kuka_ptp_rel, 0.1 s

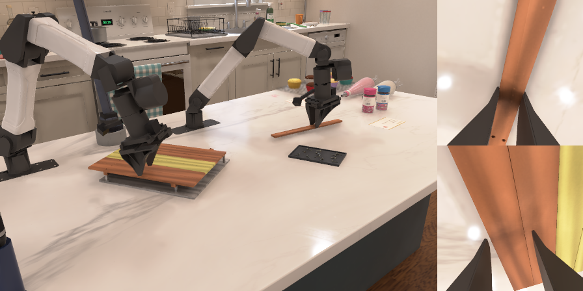R joints 33 22 93 48 83 5, 377 -64 817, 18 26 -95, -50 85 14, 44. L joints -46 41 71 62 95 37, 373 602 780, 2 14 -99, -99 13 0, 22. Camera 1176 -420 1209, -75 55 -37, 60 80 -3

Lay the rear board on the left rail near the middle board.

L: PTP_REL {A1 0.54, A2 -0.77, A3 0.03, A4 -0.82, A5 -1.05, A6 1.33}
L: GRIP(18.5)
